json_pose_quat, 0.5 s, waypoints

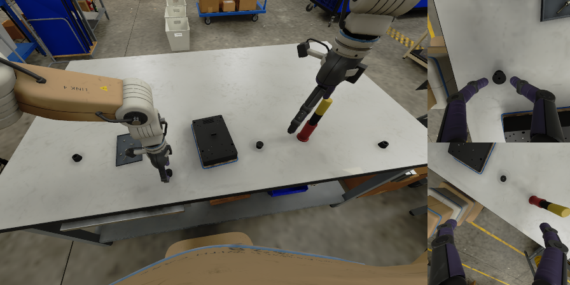R 370 -292 277, 1 0 -100, 57 -82 0, 126, tips 0 -84 141, 0 83 141. L 390 107 38, 0 1 -100, 100 2 0, 39, tips 0 29 146, 0 -27 146. Base. Head -8 54. Camera 96 -12 577, 58 -9 -81, -15 -99 0
{"right": {"position": [0.370, -0.292, 0.277], "rotation": [0.001, 0.954, 0.301, 0.003], "gripper": 0.126, "thumb": [0.000, -0.084, 0.141], "index": [0.000, 0.083, 0.141]}, "left": {"position": [0.390, 0.107, 0.038], "rotation": [0.003, -0.699, -0.715, -0.003], "gripper": 0.039, "thumb": [0.000, 0.029, 0.146], "index": [0.000, -0.027, 0.146]}, "base": [0.000, 0.000, 0.000], "head": [-0.147, 0.940]}

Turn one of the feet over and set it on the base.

{"left": {"position": [0.390, 0.106, 0.019], "rotation": [0.001, -0.699, -0.715, -0.003], "gripper": 0.042, "index": [0.000, -0.029, 0.146]}}
